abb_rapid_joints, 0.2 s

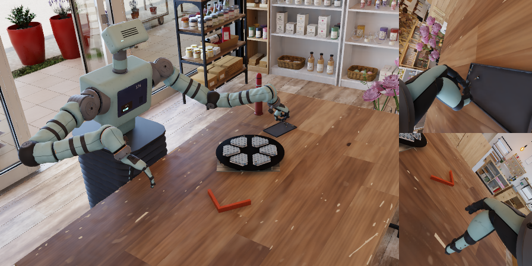R joints 19 81 -3 130 86 -81 62, 454 -319 149, 1 0 -100, 98 17 1, 81, tips 13 -11 103, 18 87 105, 3 89 105. L joints 46 36 15 64 27 -103 59, 583 549 34, -22 11 -97, -66 -75 7, 0, tips 15 -34 90, 16 -45 91, 6 -37 57. Torso joints 183. Base. Camera 1399 -1148 1007, -55 69 -48, 80 59 -7
T_ROB_R: MoveAbsJ [18.9,81.3,-2.8,130.1,86.0,-81.0,61.9], vmax, fine, tool0;
T_ROB_R: g_MoveTo 80.6;
T_ROB_R: Set_thumb [13.0,-10.5,103.0];
T_ROB_R: Set_index [17.6,87.4,104.8];
T_ROB_R: Set_middle [3.1,89.1,105.3];
T_ROB_L: MoveAbsJ [46.1,35.8,15.1,64.5,27.3,-103.4,59.0], vmax, fine, tool0;
T_ROB_L: g_MoveTo 0.0;
T_ROB_L: Set_thumb [15.1,-34.1,89.7];
T_ROB_L: Set_index [15.8,-45.4,90.7];
T_ROB_L: Set_middle [5.8,-37.0,56.6];
Set_torso [182.9];
Set_base [0.0,0.0,0.0];

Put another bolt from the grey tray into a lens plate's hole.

T_ROB_R: Set_thumb [13.2,-10.6,103.0];
T_ROB_R: Set_index [17.6,88.8,104.0];
T_ROB_R: Set_middle [3.1,89.3,105.2];
T_ROB_L: MoveAbsJ [45.8,36.3,13.7,65.2,27.9,-102.9,55.5], vmax, fine, tool0;
T_ROB_L: Set_thumb [15.1,-35.7,88.7];
T_ROB_L: Set_index [15.9,-43.6,89.7];
T_ROB_L: Set_middle [5.8,-37.1,56.0];
Set_base [0.0,0.1,0.0];
